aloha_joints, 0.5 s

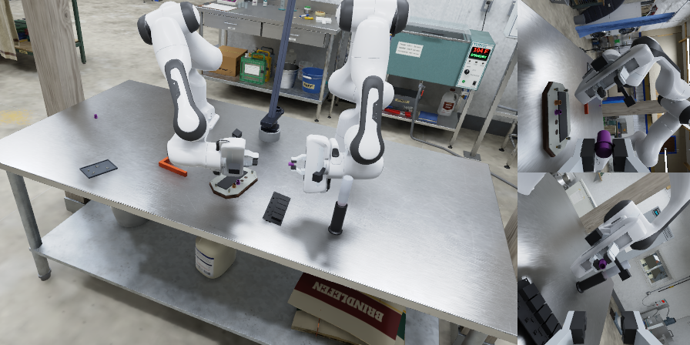R joints 1 43 32 109 83 69 -28, 501 110 178, -34 94 -1, 47 18 87, 30. L joints 15 13 -25 154 100 90 -83, 457 238 174, 33 -94 -6, -10 -10 99, 15. Camera 1554 472 842, -80 -26 -54, -36 93 8
[0.256, 0.232, -0.440, 2.696, 1.742, 1.572, -1.452, 0.19, 0.026, 0.753, 0.556, 1.908, 1.456, 1.206, -0.483, 0.38]

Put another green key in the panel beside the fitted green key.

[0.325, 0.260, -0.324, 2.663, 1.941, 1.566, -1.462, 0.00, 0.026, 0.753, 0.557, 1.908, 1.457, 1.206, -0.483, 0.38]
